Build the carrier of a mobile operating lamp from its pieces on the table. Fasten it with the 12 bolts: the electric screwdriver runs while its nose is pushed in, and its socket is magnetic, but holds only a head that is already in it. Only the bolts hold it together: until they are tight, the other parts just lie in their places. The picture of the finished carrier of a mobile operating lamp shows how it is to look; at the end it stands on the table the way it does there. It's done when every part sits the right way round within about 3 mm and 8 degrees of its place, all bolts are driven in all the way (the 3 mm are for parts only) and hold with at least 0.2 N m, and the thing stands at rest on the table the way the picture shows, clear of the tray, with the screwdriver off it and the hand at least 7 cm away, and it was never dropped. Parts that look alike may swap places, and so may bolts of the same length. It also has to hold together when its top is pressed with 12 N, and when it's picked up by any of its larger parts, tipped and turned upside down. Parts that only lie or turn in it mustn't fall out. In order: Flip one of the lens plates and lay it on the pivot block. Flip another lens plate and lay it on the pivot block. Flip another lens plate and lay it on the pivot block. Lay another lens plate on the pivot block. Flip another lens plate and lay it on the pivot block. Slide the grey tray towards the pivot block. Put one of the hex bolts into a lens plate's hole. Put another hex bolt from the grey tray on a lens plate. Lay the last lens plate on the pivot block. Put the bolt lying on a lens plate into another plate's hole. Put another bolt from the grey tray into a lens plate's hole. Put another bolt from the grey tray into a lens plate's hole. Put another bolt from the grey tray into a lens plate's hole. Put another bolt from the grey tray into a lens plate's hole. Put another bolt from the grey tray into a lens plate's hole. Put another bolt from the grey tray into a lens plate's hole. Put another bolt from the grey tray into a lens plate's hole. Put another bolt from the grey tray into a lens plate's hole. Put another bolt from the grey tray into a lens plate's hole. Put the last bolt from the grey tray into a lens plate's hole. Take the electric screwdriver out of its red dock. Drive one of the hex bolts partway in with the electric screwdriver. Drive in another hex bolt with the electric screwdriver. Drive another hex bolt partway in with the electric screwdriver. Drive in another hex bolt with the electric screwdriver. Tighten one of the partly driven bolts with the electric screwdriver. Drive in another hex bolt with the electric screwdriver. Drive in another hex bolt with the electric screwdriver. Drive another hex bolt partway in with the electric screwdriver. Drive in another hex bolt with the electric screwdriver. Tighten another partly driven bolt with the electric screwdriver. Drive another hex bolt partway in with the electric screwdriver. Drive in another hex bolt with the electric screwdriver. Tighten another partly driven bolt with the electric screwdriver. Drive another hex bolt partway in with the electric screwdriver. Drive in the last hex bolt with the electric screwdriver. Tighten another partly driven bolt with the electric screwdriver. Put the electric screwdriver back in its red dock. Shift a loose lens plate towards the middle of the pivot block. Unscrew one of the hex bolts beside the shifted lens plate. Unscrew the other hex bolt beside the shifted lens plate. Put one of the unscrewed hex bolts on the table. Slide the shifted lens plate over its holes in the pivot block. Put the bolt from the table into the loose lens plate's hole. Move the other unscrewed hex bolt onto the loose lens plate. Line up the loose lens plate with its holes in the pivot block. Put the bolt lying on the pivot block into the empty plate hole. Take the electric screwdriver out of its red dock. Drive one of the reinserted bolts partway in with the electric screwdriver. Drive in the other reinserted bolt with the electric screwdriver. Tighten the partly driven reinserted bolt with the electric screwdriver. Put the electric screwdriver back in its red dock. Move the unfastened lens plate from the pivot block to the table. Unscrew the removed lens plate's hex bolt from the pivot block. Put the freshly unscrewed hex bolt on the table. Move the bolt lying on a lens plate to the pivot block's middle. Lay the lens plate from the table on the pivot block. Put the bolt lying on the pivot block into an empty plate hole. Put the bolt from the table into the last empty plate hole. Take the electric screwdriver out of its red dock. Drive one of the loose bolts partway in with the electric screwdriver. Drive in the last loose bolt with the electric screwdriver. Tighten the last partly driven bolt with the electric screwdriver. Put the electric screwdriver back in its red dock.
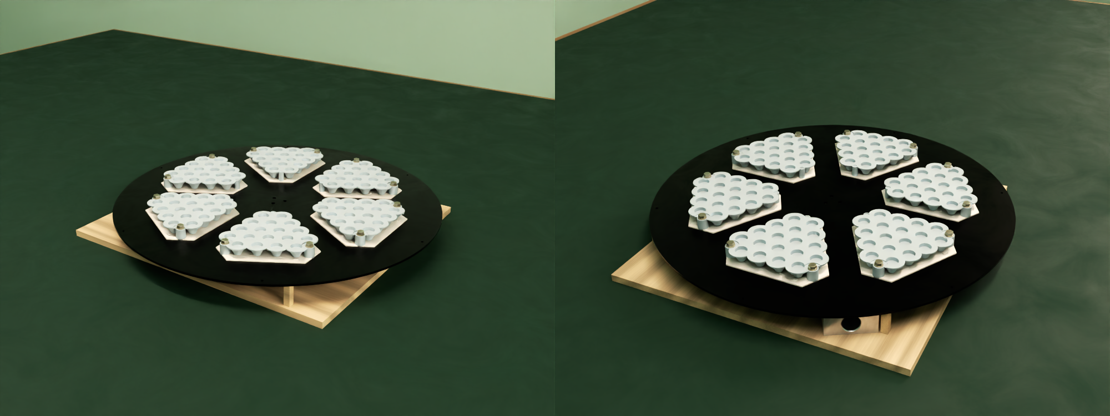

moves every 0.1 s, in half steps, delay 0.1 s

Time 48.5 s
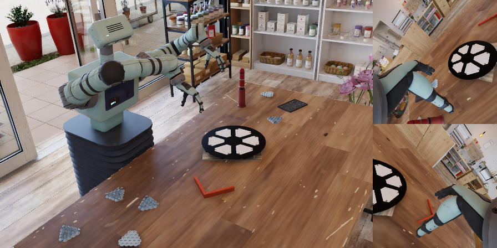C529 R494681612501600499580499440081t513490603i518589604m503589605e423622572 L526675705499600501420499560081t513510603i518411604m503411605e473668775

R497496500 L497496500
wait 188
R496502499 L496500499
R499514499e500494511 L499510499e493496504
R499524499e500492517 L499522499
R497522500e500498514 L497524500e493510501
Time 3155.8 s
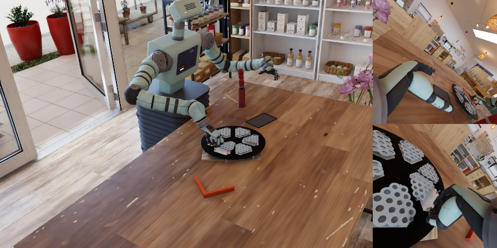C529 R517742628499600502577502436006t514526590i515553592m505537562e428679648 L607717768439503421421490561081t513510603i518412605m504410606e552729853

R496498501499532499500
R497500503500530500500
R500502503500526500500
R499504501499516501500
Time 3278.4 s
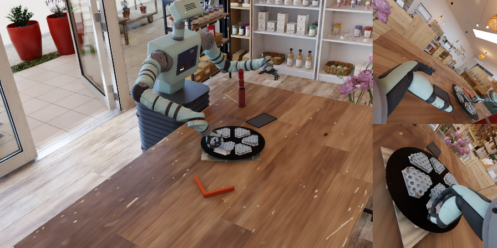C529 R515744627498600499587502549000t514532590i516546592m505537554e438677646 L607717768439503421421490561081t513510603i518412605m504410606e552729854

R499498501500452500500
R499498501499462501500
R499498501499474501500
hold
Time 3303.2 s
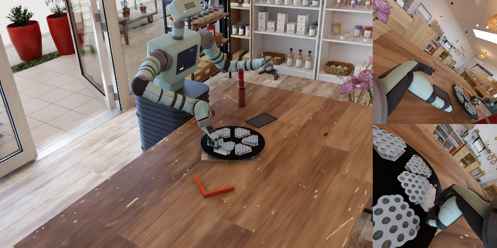C529 R517744628500600503541503409008t515525590i515554591m505536562e439669646 L607717768439503421421490561081t513510603i518412605m504410606e551728853

R499498501499536501500
R496498501499516501500
hold
hold
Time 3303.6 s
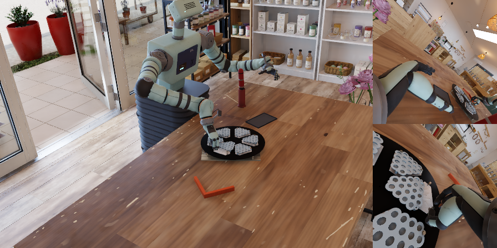C529 R517744628500600502525502403008t515525590i515554591m505536562e441670645 L607717768439503421421490561081t513510603i518412605m504410606e551728853

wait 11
Rt500505500i501495500
hold
R500496503t500504500
Ri500495500
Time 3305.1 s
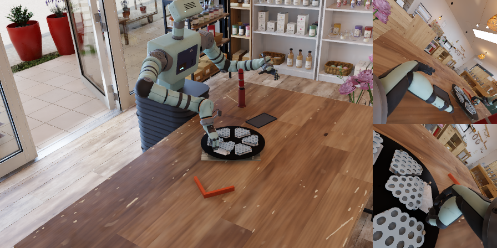C529 R517744628500600502525502403002t515529590i515550591m505536562e442670645 L608717768439503421421490561081t513510603i518412605m504410606e551728853

Ri500495500
Rt500502500
Rt500503500i501495500
Rt500504500i500500499
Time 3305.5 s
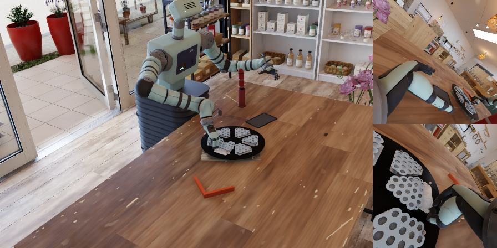C529 R517744628500600502525502403000t515530590i515547592m505536562e442670645 L608717768439503421421490561081t513510603i518412605m504410606e551728853

Rt500504500i500500499
Rt500499500i500499499
Rt500501499i501495499m500500499
Rt500502498i501494498m500500497
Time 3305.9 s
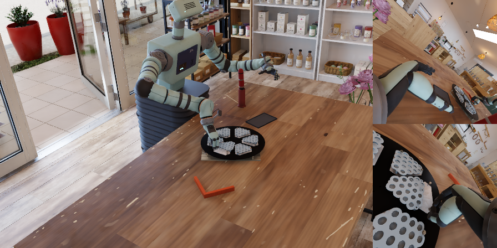C529 R517744628500600502525502403000t515532591i515547592m505537563e442670645 L607717768439503421421490561081t513510603i518412605m504410606e551728853

hold
Rm500500497
Rm500500497
hold
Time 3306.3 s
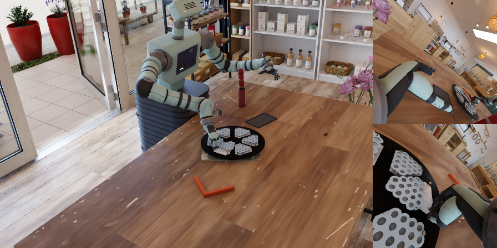C529 R518744628500600502525502403000t515532590i516546593m505537558e442670645 L608717768439503421421490561081t513510603i518412605m504410606e551728853

Rm500500497
R497498503e507496499
Rm500500498
hold
R499498501500494500500
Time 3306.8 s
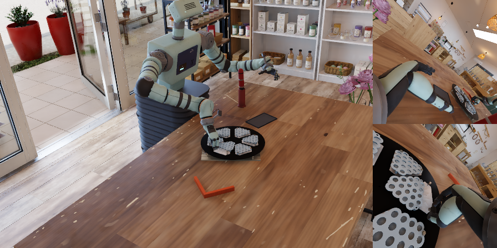C529 R517744628500600502525502403000t515532590i516546592m506537556e442669645 L608717768439503421421490561081t513510603i518412605m504410606e551729853

R499498501500484500500
R499498501500470500500
R499498501500458500500
R499498501500450500500
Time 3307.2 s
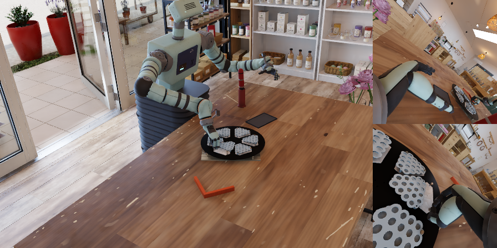C529 R517744628499600502541502409000t515532590i516546592m506537555e438668646 L607717768439503421421490561081t513510603i518412605m504410606e551729853

R499496501501448499500
R499496501501450499500
R499498501499450499500
R497498503500450500500
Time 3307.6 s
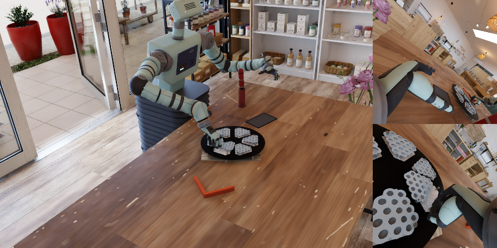C529 R517744628498600502573503431000t515531591i516545592m506537555e434666646 L607717768439503421421490561081t513510603i518412605m504410606e551729853

R497498503503450500500
R499498501501448499500
R497498500500448500500
R497498500500450500500
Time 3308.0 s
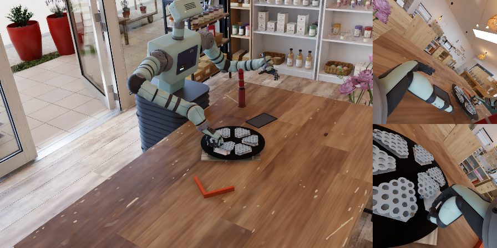C529 R516744628498600502593503465000t515531590i516545592m506537555e433664647 L608717768439503421421490561081t513510603i518412605m504410606e551729853

R497498500500450500500
R497498500500450500500i501496498
R499498501501450499500
R499498501501450499500
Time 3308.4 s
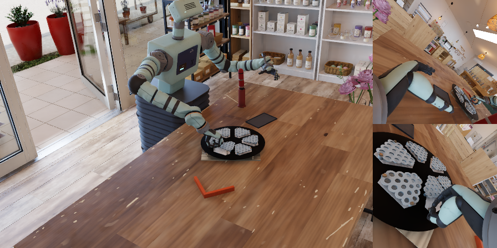C529 R516744628497600500600503502000t515531591i516545592m506537555e434668646 L608717768439503421421490561081t513510603i518412605m504410606e551729853

R499498501500448500500
R500498500500448500500e527524496
R500498500500450500500
R499498501500450500500
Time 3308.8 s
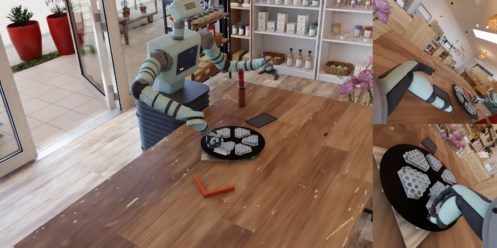C529 R515744627498600499592502540000t515531591i516545592m506537555e439673646 L607717768439503421421490561081t513510603i518412605m504410606e552729853

R499498501500450500500
R499498501500456500500
R499498501500466500500t501504498
R497500500499480501500
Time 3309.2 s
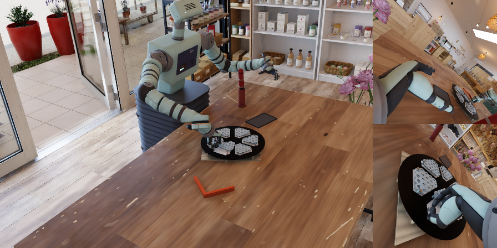C529 R515744627499600499572502569000t514531591i516545592m506537555e445677645 L608717768439503421421490561081t513510603i518412605m504410606e552729853

hold
Ri500497499
hold
hold
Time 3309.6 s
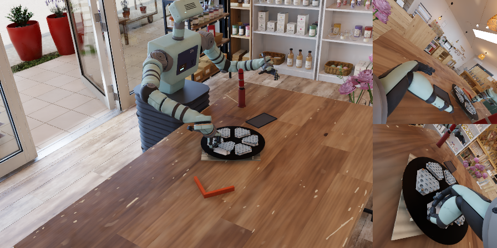C529 R515744627498600498568503573000t515531591i516545592m506537555e446678645 L608717768439503421421490561081t513510603i518412605m504410606e552729853

hold
Rt500502499i500498499
Rt499500500i501500500
Rt500499500i500501500
Rt500498500i500502500
Rt500497500i499503500
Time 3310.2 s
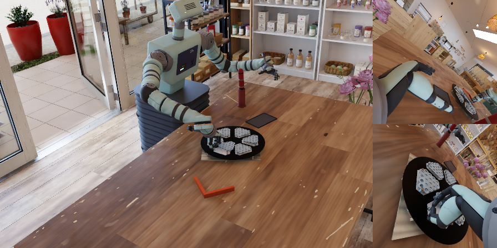C529 R515744627498600498568503573000t514531591i516546591m506537555e446678645 L608717768439503421421490561081t513510603i518412605m504410606e552729853

Rt500496500i499504500
Rt500495500i499508500m500500503
Ri499506500m500500505
Rm500500505
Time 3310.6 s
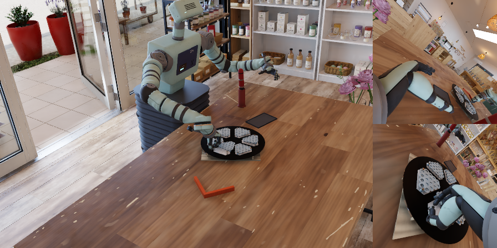C529 R515745627498600498568503573006t514526590i515553591m506536558e446678645 L607717768439503421421490561081t513510603i518412605m504410606e552729853

Rm500500504
hold
Rm500500502
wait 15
R499496501500506500500
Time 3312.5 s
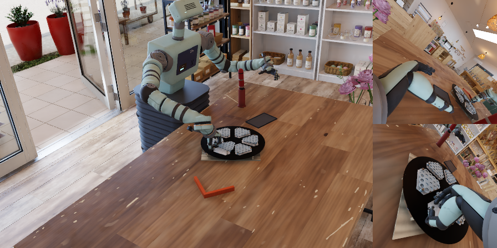C529 R515745627498600498568503573008t514525591i515554592m506536562e446678645 L607717768439503421421490561081t513510603i518412605m504410606e552729853

R501496501500522500500
R500496503500540500500
R497496500500560500500e463474502
R497494500501574499500
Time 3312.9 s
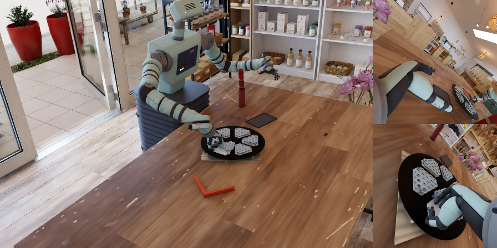C529 R515745627497600499583503556008t514525591i515554592m506536562e440674646 L608717768439503421421490561081t513510603i518412605m504410606e551729853

R499494501500578497500
R497498503500578500500
R497498503500576500500
R499496501499572499500
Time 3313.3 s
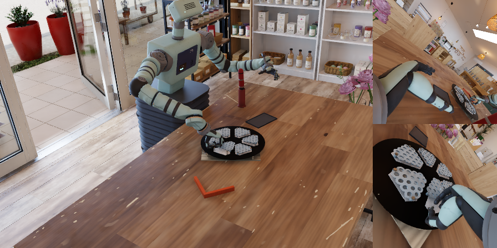C529 R516744628497600501600503499008t514525591i515554592m506536562e434666646 L607717768439503421421490561081t513510603i518412605m504410606e551729853

R500494503500570500500
R499496504500568500500
R497496500499572499500
R499494499499578499500e518510496
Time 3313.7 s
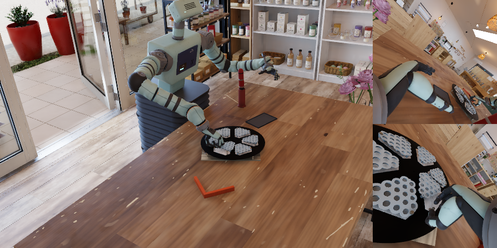C529 R516744629498600503586503449008t514525591i515554592m506536562e434664646 L608717768439503421421490561081t513510603i518412605m504410606e551729853

R499496499497580500500
R500498500497578500500
R500496500499566501500
R499496501499550501500
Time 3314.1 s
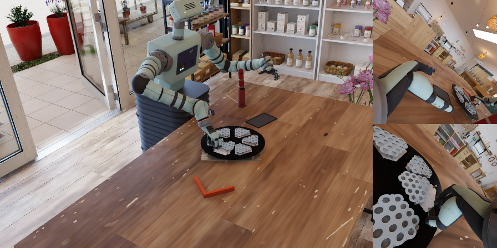C529 R517744628500600503543502410008t514525591i515554592m506536562e440666645 L608717768439503421421490561081t513510603i518412605m504410606e551729853

R499498501500528500500
R499498501500510500500
hold
hold
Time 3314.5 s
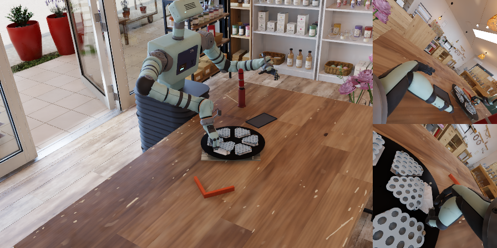C529 R518744628501600503526502403008t514525591i515554592m506536562e443667645 L608717768439503421421490561081t513510603i518412605m504410606e551729853

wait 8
Rt500501500i500498500
Rt500505500i500495500
R497496503
Ri500495500
Ri500495500
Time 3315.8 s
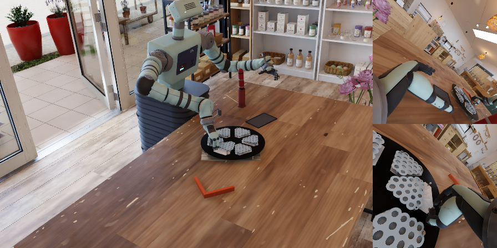C529 R517744628500600502526502403002t514529591i515550592m506536562e442667645 L608717768439503421421490561081t513510603i518412605m504410606e551729853

R497498500i500495500
Rt500502500i501495500
Rt500503500i500500499
Rt500504500i500501499
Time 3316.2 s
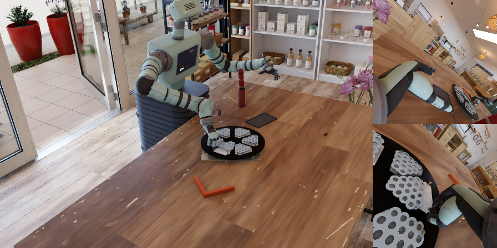C529 R517744628500600502526502403000t514530591i516546593m506536562e442667645 L608717768439503421421490561081t513510603i518412605m504410606e551729853

Rt500504500
Rt500504500
R499498501t500501499i500499500
Rt501502497i501496498m500500498
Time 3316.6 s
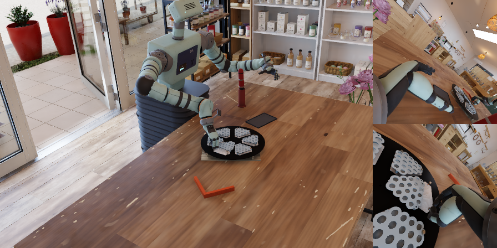C529 R517744628500600502526502403000t514534591i515548592m506536562e442667645 L607717768439503421421490561081t513510603i518412605m504410606e551729853

R499498501500492500500m500500497
R499498501500480500500t501503498
R499496501500466500500m500500497
R499496501500456500500m500500497
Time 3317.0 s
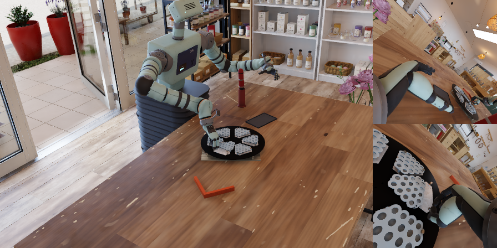C529 R517744628500600502536502407000t515533590i516547591m506537560e440667645 L608717768439503421421490561081t513510603i518412605m504410606e551729853

R499498501500452500500
R499498501500450500500m500500497e483486503
R499496501501450499500
R499498501501450499500m500501498
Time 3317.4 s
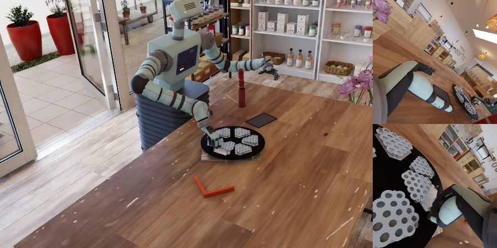C529 R517744628498600502568503427000t515533590i516547591m506537556e435664646 L607717768439503421421490561081t513510603i518412605m504410606e552729854

R499498501500450500500
R499498501500450500500
R499498499500450500500
R497498500500450500500
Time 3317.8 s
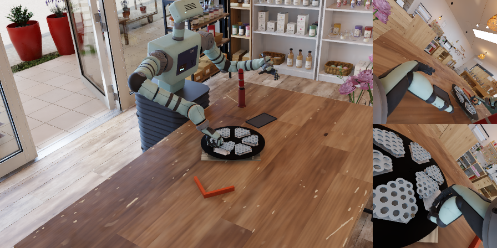C529 R516744628498600502591503458000t515533590i516547591m506538555e434662646 L607717768439503421421490561081t513510603i518412605m504410606e552729854

R497496500500450500500t500503499i500496498
R499496499500450500500
R500498500500450500500
R500498503500448500500
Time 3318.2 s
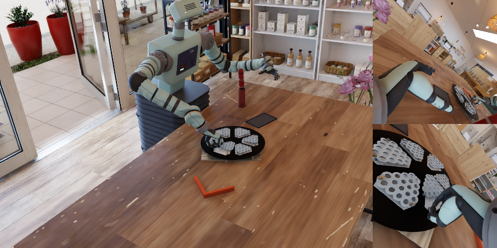C529 R516744627497600500600503494000t515532591i516546591m506538555e435665646 L608717768439503421421490561081t513510603i518412605m504410606e552729854

R500498506501448499500
R499498504501450499500
R500498503500450500500
R500498503500448500500
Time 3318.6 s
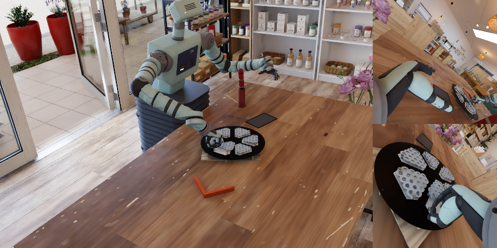C529 R515744627498600500595502533000t514532591i516546591m506538555e438671646 L607717768439503421421490561081t513510603i518412605m504410606e552729854

R500498503500450500500e537520498
R500498503499452501500
R499498501499458501500
R497498503500470500500e523524500
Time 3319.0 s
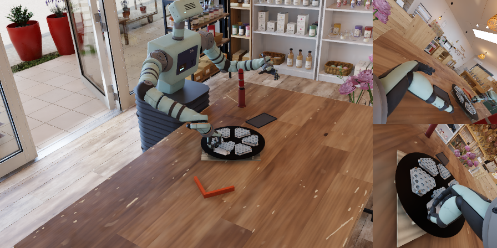C529 R515744627498600499576502565000t514532591i516546591m506538555e445675645 L607717768439503421421490561081t513510603i518412605m504410606e551729853

R499498504500484500500
R497498503499494501500
hold
hold
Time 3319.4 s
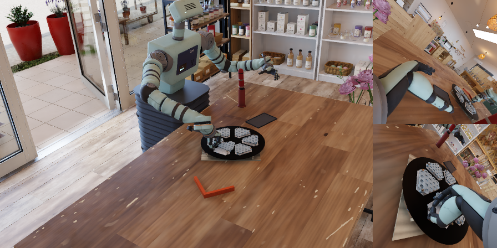C529 R515744627498600499568503573000t514532591i516546591m506538555e446677645 L607717768439503421421490561081t513510603i518412605m504410606e552729854

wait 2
Rt500502499i500498499
Rt500499500i500499500
Ri500501500
Rt500498500i500502500
